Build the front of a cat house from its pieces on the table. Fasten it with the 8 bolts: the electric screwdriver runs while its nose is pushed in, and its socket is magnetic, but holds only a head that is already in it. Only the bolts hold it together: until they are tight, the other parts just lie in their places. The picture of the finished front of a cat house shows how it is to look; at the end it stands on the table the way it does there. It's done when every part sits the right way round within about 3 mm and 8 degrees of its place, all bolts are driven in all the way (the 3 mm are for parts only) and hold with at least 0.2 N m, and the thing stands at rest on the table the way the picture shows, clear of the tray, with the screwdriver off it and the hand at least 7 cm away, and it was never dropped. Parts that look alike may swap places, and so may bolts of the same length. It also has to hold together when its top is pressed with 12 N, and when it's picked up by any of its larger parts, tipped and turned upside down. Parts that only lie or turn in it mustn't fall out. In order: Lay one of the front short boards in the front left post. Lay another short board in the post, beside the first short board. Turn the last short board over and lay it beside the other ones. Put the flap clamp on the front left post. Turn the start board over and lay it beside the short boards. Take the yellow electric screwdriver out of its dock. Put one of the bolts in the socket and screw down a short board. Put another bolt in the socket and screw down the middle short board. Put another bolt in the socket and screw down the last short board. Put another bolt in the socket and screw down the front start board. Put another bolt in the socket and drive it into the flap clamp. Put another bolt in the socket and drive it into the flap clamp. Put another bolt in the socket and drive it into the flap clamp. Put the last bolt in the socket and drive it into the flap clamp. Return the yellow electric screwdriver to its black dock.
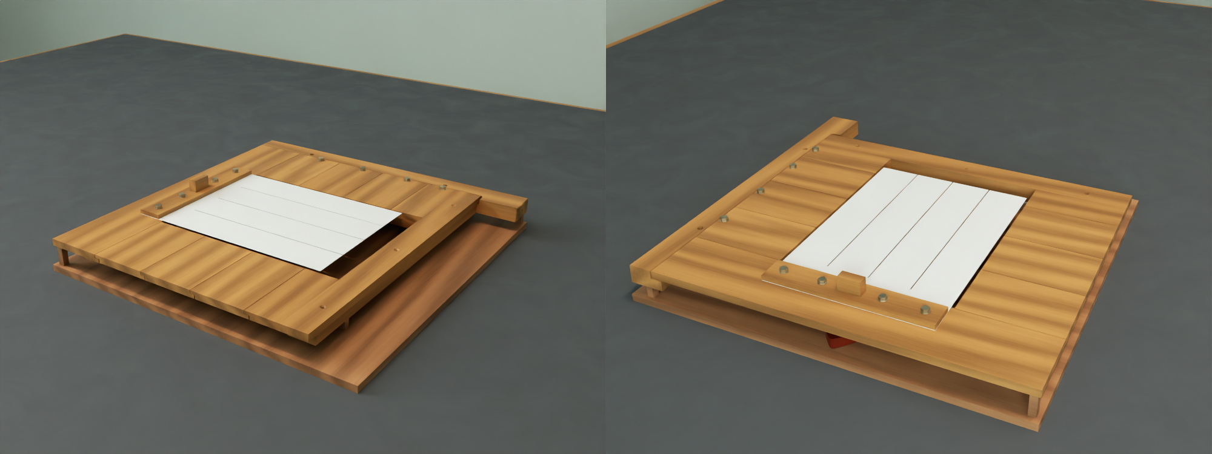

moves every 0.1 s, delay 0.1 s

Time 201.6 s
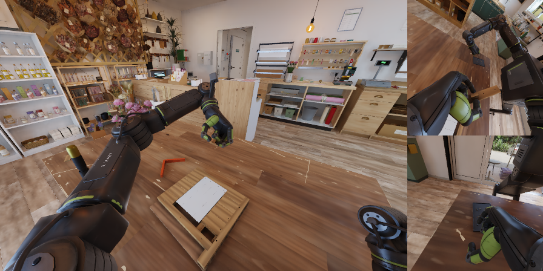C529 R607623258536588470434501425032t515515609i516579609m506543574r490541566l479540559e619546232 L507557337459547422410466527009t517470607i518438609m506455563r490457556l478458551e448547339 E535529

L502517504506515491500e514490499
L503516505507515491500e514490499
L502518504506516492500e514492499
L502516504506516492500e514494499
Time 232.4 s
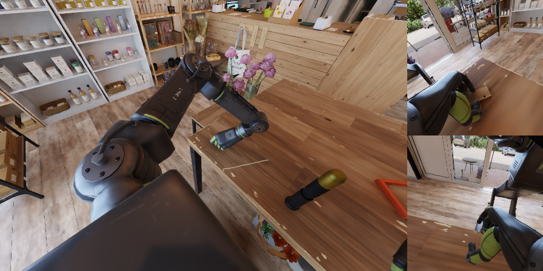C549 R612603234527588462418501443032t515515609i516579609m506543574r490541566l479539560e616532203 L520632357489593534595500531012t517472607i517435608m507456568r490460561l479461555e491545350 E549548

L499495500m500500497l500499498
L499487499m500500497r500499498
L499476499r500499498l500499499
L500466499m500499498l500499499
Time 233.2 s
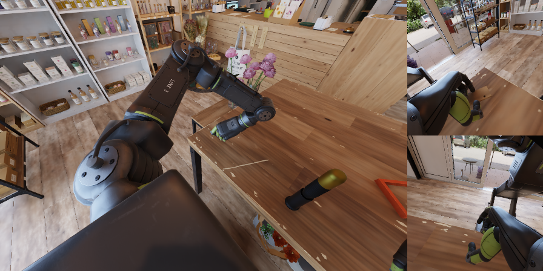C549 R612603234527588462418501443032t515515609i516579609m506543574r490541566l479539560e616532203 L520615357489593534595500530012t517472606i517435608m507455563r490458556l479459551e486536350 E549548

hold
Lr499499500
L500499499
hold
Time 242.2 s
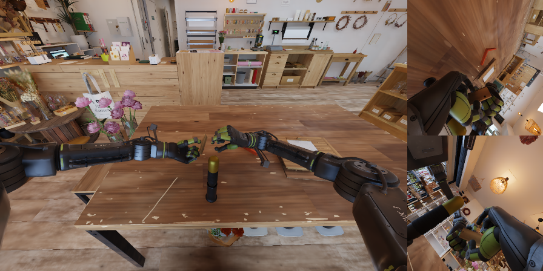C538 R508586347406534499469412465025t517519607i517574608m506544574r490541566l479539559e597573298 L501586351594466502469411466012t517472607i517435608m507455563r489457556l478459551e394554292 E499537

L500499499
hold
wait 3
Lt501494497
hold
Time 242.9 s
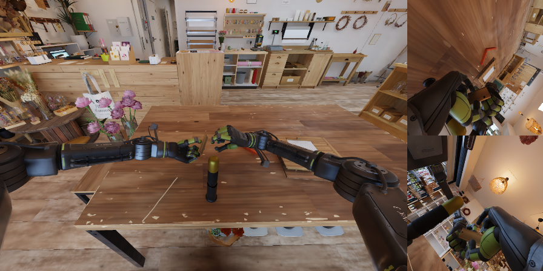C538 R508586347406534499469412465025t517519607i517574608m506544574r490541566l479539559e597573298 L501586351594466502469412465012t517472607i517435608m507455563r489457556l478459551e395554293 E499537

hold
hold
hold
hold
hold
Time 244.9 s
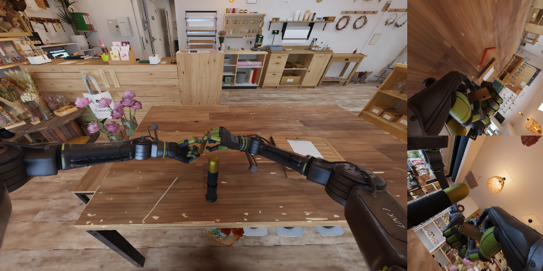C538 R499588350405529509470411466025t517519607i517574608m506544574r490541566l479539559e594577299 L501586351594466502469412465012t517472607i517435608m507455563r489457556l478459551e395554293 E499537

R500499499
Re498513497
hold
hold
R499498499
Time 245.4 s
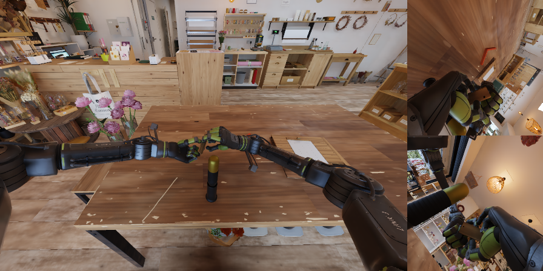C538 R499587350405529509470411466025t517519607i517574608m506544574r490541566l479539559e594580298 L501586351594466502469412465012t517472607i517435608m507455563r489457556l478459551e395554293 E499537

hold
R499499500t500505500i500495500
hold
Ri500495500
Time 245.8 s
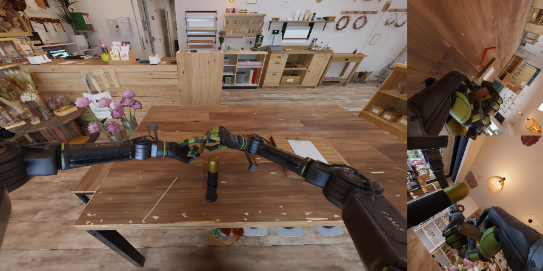C538 R499587350405529509470411466024t517520607i517573608m506544574r490541566l479539559e594580298 L501586351594466502469412465012t517472607i517435608m507455563r489457556l478459551e395554293 E499537

Rt500503500i500495500
Ri500495500
Rt501502500i501495500
Rt500500499i500499499
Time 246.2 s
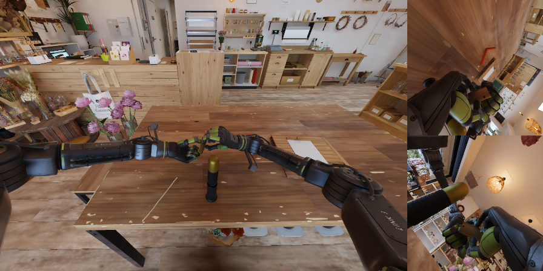C538 R499587350405529509470411466015t517525607i517567608m506544574r490541566l479539559e593580298 L501586351594466502469412465012t517472607i517435608m507455563r489457556l478459551e395554293 E499537

R500500499i501497498m500500499r500500499
Rt500503498i501495497m500500497r500500497l500500498
R499500499t500504498i501493497
Rm500500497r500500497l501500497
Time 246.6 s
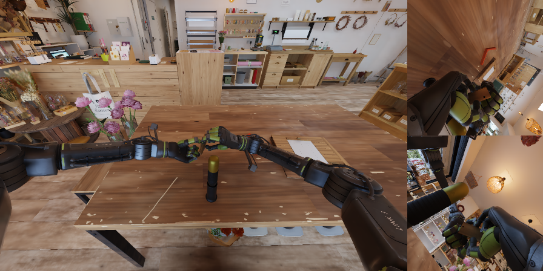C538 R499587350405529509470411466015t517525606i517567608m506544573r490541565l479539559e593580298 L501586351594466502469412465012t517472607i517435608m507455563r489457556l478459551e395554293 E499537

Rt500505498i501492497m500500497r500500497
R499499500m500500497r500500497l501500497
Rm500500497r500500497 Lt500494498
R499499499m500500497r500500497l500500498
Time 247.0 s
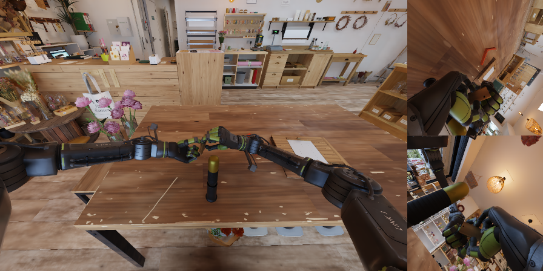C538 R499587350405529509470411466015t517526606i517567608m506544569r490541561l480539556e593580298 L501586351594466502469411465012t517472606i517435608m507455563r489457556l478459551e395554293 E499537

Rm500500497l500500498
Rm500500497r500501497
Rm500500497l500501499
Rm500501498l500501499
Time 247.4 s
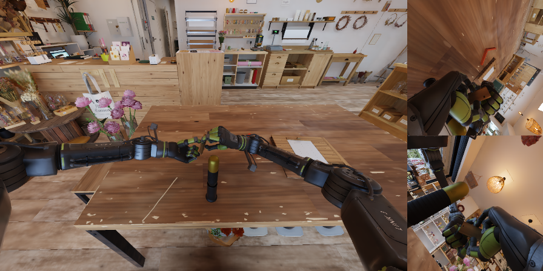C538 R499587350405529509470411466015t517526606i517567608m506544565r490541558l480539553e593580298 L500586351594466502469412465012t517472607i517435608m507455563r489457556l478459551e395554292 E499537

Rr499501499
Rm500501499r499501499l500501499
Re493525493
Rr500501499l500501499 Lt500496498i501505498
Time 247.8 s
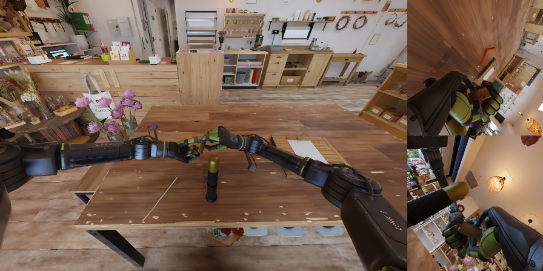C538 R498587350405529509470411465016t517525606i517567608m506545563r490542557l479540552e593580298 L500586351594466502469412465012t517472607i517435608m507455563r489457556l478459551e395554292 E499537

Rl499501500 Lt500499500i500501500
Lt500502500i500498500
Rl500501500 Lt500503500i500497500
hold
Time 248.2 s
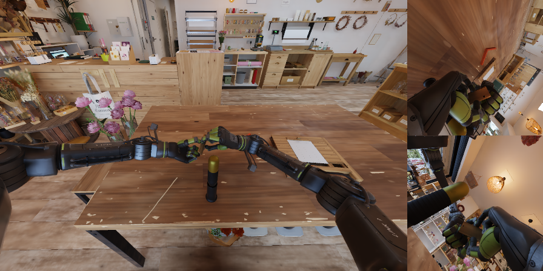C538 R498588350405529509470411466016t517526606i517567608m506545563r490543556l478542551e592586296 L501586351594466501469412465013t517473607i517434608m507455563r489457556l478459551e395554293 E499537

hold
L499499500
L495500501i499499501
L489501504
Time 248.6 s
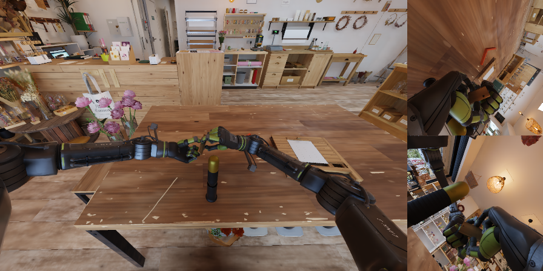C538 R498588350405529509470411466016t517526607i517567608m506545563r490543556l478542551e592587296 L500586351594466501469412465016t517475607i517432608m507455563r489457556l478459551e395554293 E499537

R500499499 L481503508m500501505r500500503l500502502
L478503510m500502507r500502506l500502505
L482502507i500500499m500501508r500501503l501502505
L488501504m500500506r500502505l500500502
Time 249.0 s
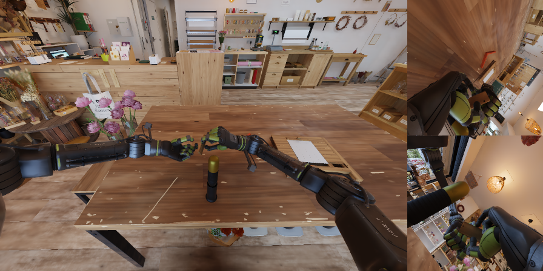C538 R498588350405529509470411466016t517526607i517567608m506545563r490543556l478542551e592587296 L493588355594466502469412465016t517475607i517432608m507457568r490458560l478461554e393554291 E499537

Lm500500504r500501504l500500502
L499499500m500500503r501502503l500500502
Lr500500502l501501503
Lr500500502l501500502
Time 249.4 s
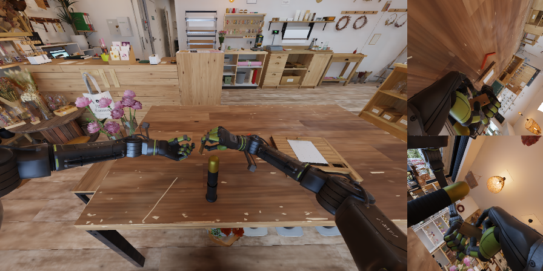C538 R498588350405529509470411466016t517526607i517567608m506545563r490543556l478542551e592587296 L490588356594466502469412465016t517475607i517432607m507457574r490460564l478461557e392555290 E499537

hold
Ll500500501
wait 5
L500498499
L500494499
L501489498
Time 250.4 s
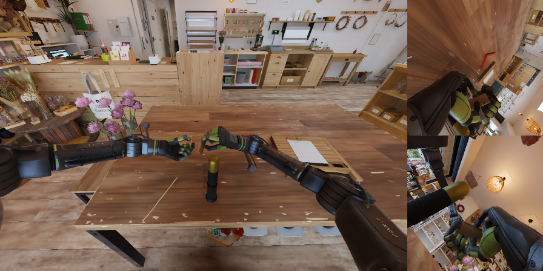C538 R498588350405529509470411466016t517526607i517567608m506545563r490543556l478542551e592587296 L490588356594466502469412465016t517475607i517432607m507457574r490460566l479461560e392555290 E499537

L501480495
L500470492e496480495
L500462488
L501458485
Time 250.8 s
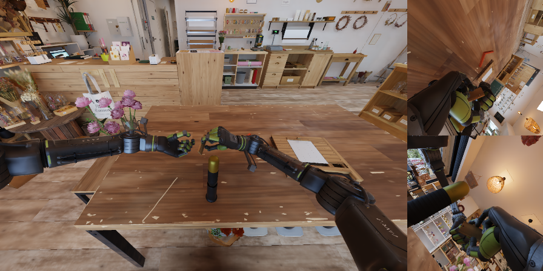C538 R498588350405529509470411466016t517526607i517567608m506545563r490543556l478542551e592587296 L491580354594466501469412465016t517475607i517432607m507457574r490460566l479461560e391550289 E499537

L501456483
L501455483e495470486
L501459484
L502466486
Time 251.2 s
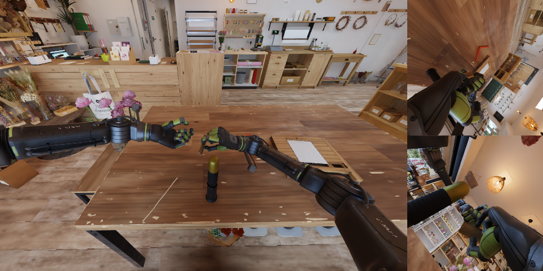C538 R498588350405529509470411466016t517526607i517567608m506545563r490543556l478542551e592587296 L491562348594466502469412465016t517475607i517432607m507457574r490460566l479461560e387538283 E499537

L501476490
L501484493
L501492496
hold
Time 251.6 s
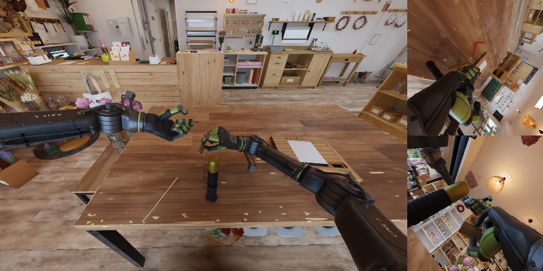C538 R498588350405529509470411466016t517526607i517567608m506545563r490543556l478542551e592587296 L491552343594466502469412465016t517475607i517432607m507457574r490460566l479461560e386531279 E499537

hold
Rt499505498 L500499499
hold
hold
B501495500
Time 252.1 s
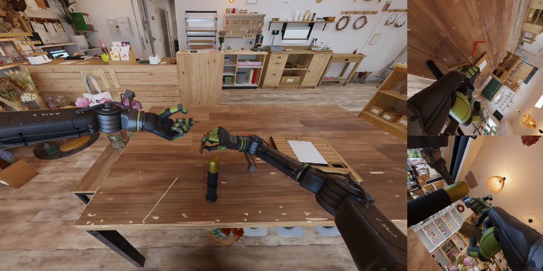C538 R498588350405529509470411466016t517526607i517567608m506545563r490543556l478542551e592587296 L491551343594466502469412465016t517475607i517432607m507457574r490460566l479461560e386531278 E499537

B504487501
B507477501
B510468502
B512459502
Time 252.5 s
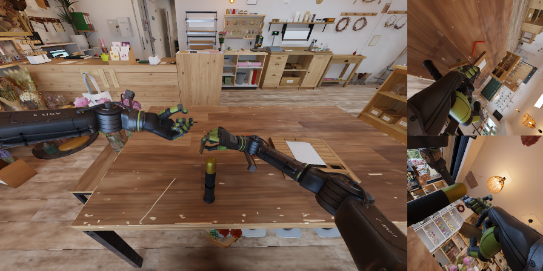C538 R499588351405529509469411466016t517525607i517567608m506545563r490543556l478542551e593587297 L492551344594466501468412465016t517475607i517432607m507457574r490460566l479461560e388531279 E499537

B515452502
B517446503
B518441503
B519438503
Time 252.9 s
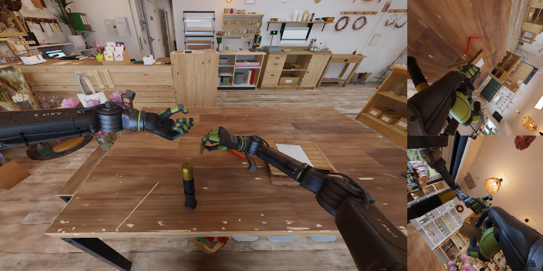C538 R499588351405529510470411466016t517525607i517567608m506545563r490543556l478542551e592587296 L491551343594466502469412465016t517475607i517432607m507457574r490460566l479461560e387531279 E499537

B520435503
B520434504
B520434504
B520436503
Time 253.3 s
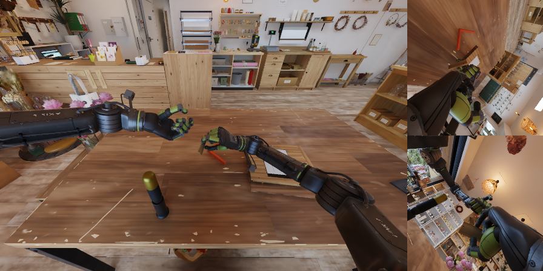C538 R498588350405529509470411466016t517525607i517567608m506545563r490543556l478542551e592587296 L491551343594466502469412465016t517475607i517432607m507457574r490460566l479461560e386531278 E499537

B519439503
B517444503
B515450503
B513457502
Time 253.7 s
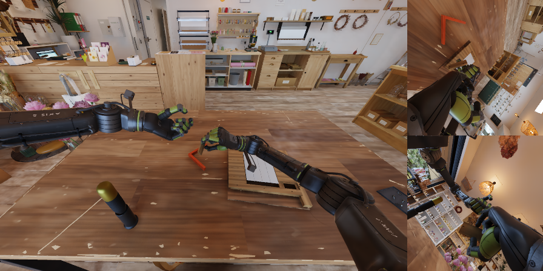C538 R498588350405529509470411466016t517525607i517567608m506545563r490543556l478542551e591587296 L491551343594466502469411465016t517475607i517432607m507457574r490460566l479461560e386531278 E499537

B511464502
B508473501
B505483501
Rt500505497 B503492500
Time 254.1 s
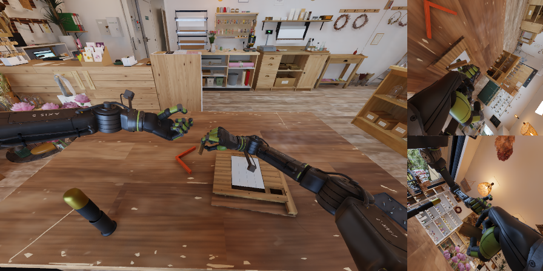C538 R498588350405528509470411466016t517525607i517567608m506545563r490543556l478542551e590587296 L491551343594466502469411465016t517475607i517432607m507457574r490460566l479461560e385531278 E499537

hold
hold
hold
hold
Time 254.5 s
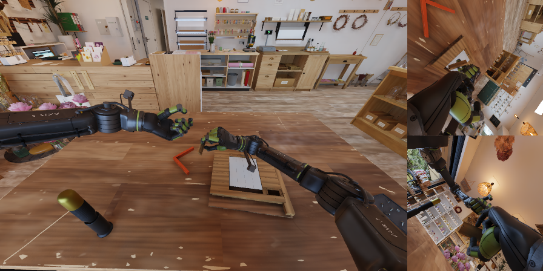C538 R498588350405529509470411466016t517526607i517567608m506545563r490543556l478542551e592587296 L491551343594466502469412465016t517475607i517432607m507457574r490460566l479461560e386531278 E499537

hold
hold
Ri501493498
hold
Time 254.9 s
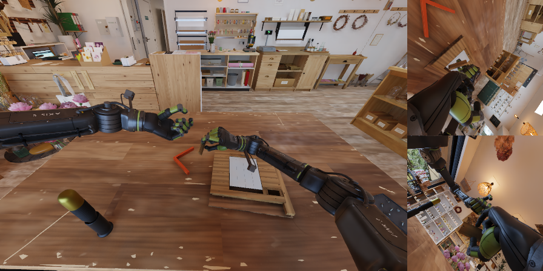C538 R498588350405529509470411466016t517526607i517567608m506545563r490543556l478542551e591587296 L491551343594466502469412465016t517475607i517432607m507457574r490460566l479461560e386531278 E499537

hold
Ri502492497
E498500
E483505
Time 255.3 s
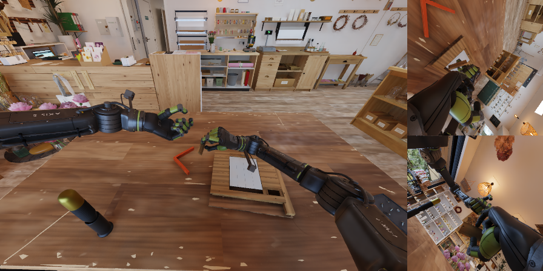C538 R498588350405529509470411466016t517526606i517567609m506545563r490543556l478542551e592587296 L491551343594466502469412465016t517475607i517432607m507457574r490460566l479461560e386531278 E499537

E455513
E421524
E394532
E382536
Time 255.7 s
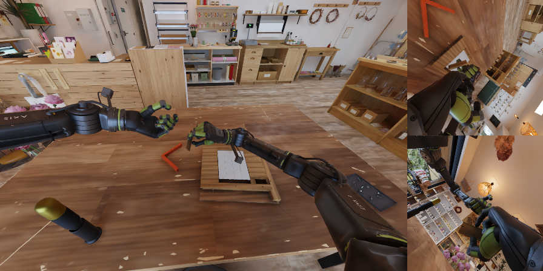C541 R480587349404529495475411462015t517526606i518567609m506545563r490543556l478542551e580586310 L474550341593466516474412461016t517475607i517432607m507457574r490460566l479461560e380530261 E491540

E388534
E413526
E448516
hold
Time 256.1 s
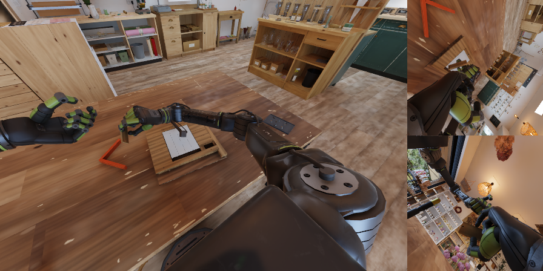C549 R427584328417529452496411455015t517526606i518567609m506545563r490543556l478542551e534583339 L425547318575466556495412454016t517475607i517432607m507457574r490460566l479461560e378527204 E463548

Rt500504498
hold
hold
hold
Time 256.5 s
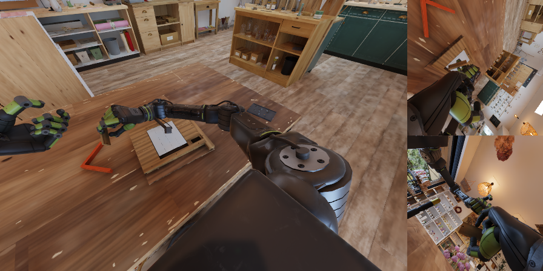C550 R419584322422529445499411454015t517526606i518567609m506545563r490543556l478542551e525582342 L418547312570466563499412453016t517475607i517432607m507457574r490460566l479461560e381526194 E459550

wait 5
Ri500492496
hold
Rt501504498
hold
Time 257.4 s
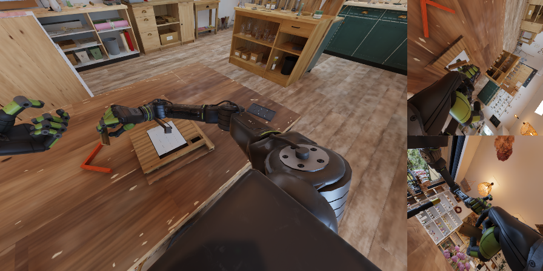C550 R419584322422529445499411454016t517526607i517567609m506545563r490543556l478542551e525582342 L418547312570466563499412453016t517475607i517432607m507457574r490460566l479461560e381526194 E459550

Rt500505498
hold
hold
Rt499505498
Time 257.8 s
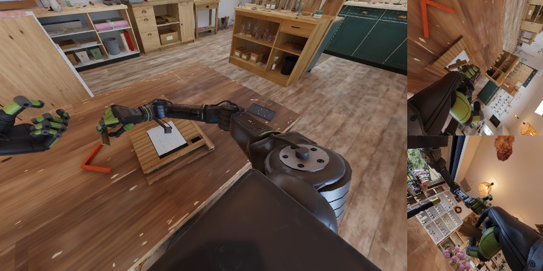C550 R419584322422529445499411454016t518526607i517567608m506545563r490543556l478542551e525582342 L418547312570466563499412453016t517475607i517432607m507457574r490460566l479461560e381526194 E459550

hold
hold
hold
R502499498501499500500
R503498496503498499500
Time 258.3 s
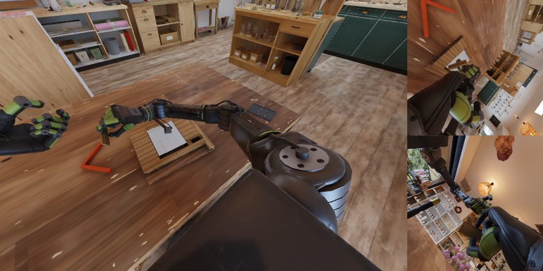C550 R419584322422529445499411454016t518525607i517567608m506545563r490543556l478542551e525582342 L418547312570466563499412453016t517475607i517432607m507457574r490460566l479461560e381526194 E459550

R505497492506496499500
R507496487509493498500
R509497484511490497500
R511498483513489497500
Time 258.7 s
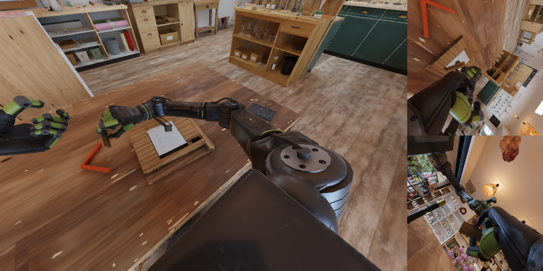C550 R421584319426535443501415447016t518525607i517567608m506545563r490543556l478542551e525579343 L418547312570466563499412453016t517475607i517432607m507457574r490460566l479461560e381526194 E459550

R513502485514489496500
R516505487515489495500
R517508490514488495500
R517510492514488495500
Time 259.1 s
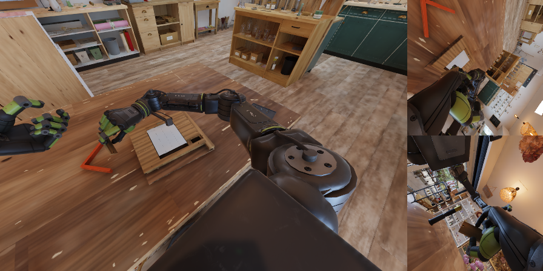C550 R426585312438551441506427432016t518525607i517567608m506545563r490543556l478542551e524572345 L418547312570466563499412453016t517475607i517432607m507457574r490460566l479461560e381526194 E459550

R517512494514489495500t499505498
R519512496514489494500
R520512499513489494500
R522513502514489493500t499505497
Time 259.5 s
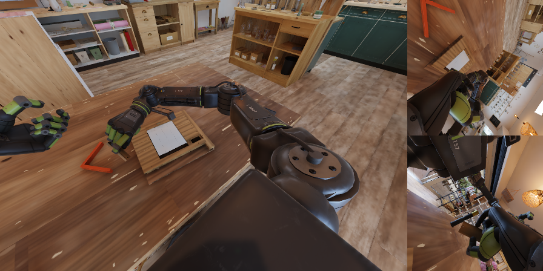C550 R434591310452567443513442420016t517525607i517567608m506545563r490543556l478542551e523566347 L418547312570466563499412453016t517475607i517432607m507457574r490460566l479461560e381526194 E459550

R523514504514489493500
R523513506513489493500
R524514509513489492500
R525514511514490492500
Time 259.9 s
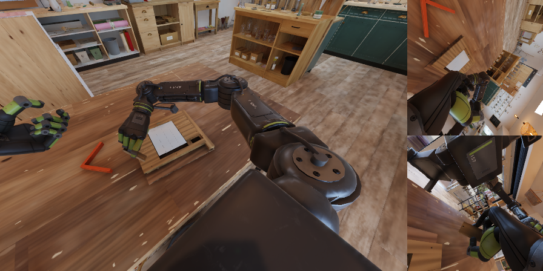C550 R444598312468582452522457412016t517525607i517567608m506545563r490543556l478542551e523561348 L418547312570466563499412453016t517475607i517432607m507457574r490460566l479461560e381526194 E459550

R526513514514490492500
R526512515513490491500
R526511517513490490500
R527511519514491490500
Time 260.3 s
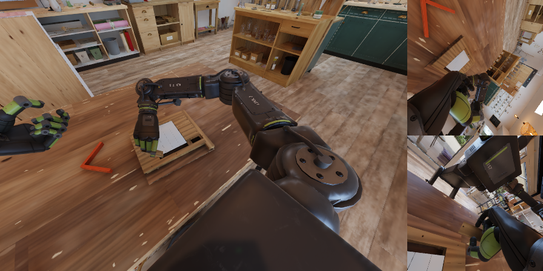C550 R456605319485593466531472409016t517525607i517567608m506545563r490543556l478542551e524557348 L418547312570466563499412453016t517475607i517432607m507457574r490460566l479461560e381526194 E459550

R528510522514491490500
R528509523513491490500e500489500
R528508524513492490500 Le500500501
R527507525513492489500e501491500
